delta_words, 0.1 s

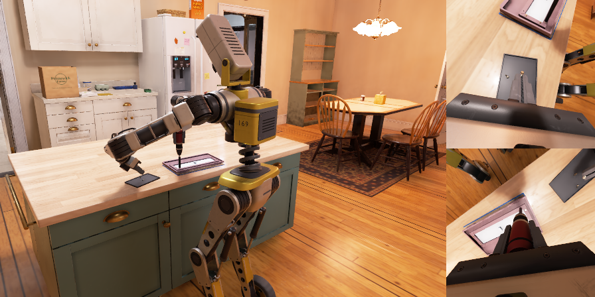R -222 446 1543, 0 100 0, -94 0 -35, 35. L -395 569 1412, 43 74 52, 77 0 -64, 2. Base. Camera 620, 1 30 95, 100 -2 0

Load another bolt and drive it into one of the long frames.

R up 23 near 1 tipaway 0 close 35 L up 1 tipaway 0 close 1 B500500500
